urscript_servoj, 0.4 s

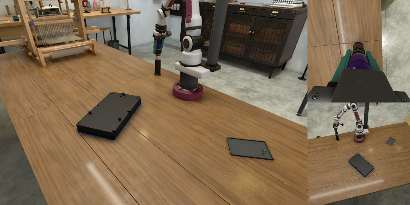R joints 100 7 131 -9 35 -8, -58 -323 160, -4 -20 -98, -98 18 0, 34. Camera 803 615 538, -57 -64 -52, -75 66 1
servoj([1.7483, 0.1205, 2.2813, -0.1625, 0.6127, -0.1461])
rq_move(145)

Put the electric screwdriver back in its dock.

servoj([1.7522, 0.1605, 2.2781, -0.1497, 0.5701, -0.1398])
rq_move(254)
